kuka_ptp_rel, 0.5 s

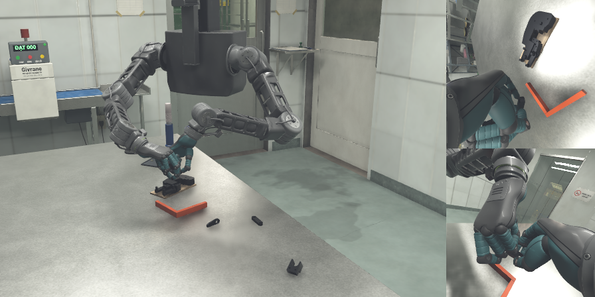R joints 63 -1 -73 48 114 -51 -60, 556 191 135, -15 38 -91, 8 93 37, 11, tips 15 34 124, 24 60 125, 6 59 125, -10 43 56. L joints 22 40 -28 113 54 -75 -81, 531 197 130, 61 17 -78, 19 92 35, 14, tips 18 -27 106, 17 -68 107, 7 -43 70, -10 -40 61. Torso joints 349. Base. Camera 1796 1047 700, -84 -45 -30, -47 88 -1

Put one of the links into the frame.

R: GRIP(0.0)
L: PTP_REL {A1 -0.20, A2 0.79, A3 0.49, A4 2.77, A5 0.28, A6 -1.40, A7 1.84}
L: GRIP(16.5)
L: SET_thumb({thumb_x 0.0, thumb_y 2.2, thumb_z 0.5})
L: SET_index({index_x 0.1, index_y -0.8, index_z 0.0})
L: SET_middle({middle_x 0.0, middle_y 0.0, middle_z 1.9})
L: SET_ring({ring_x 0.0, ring_y -1.1, ring_z 2.8})
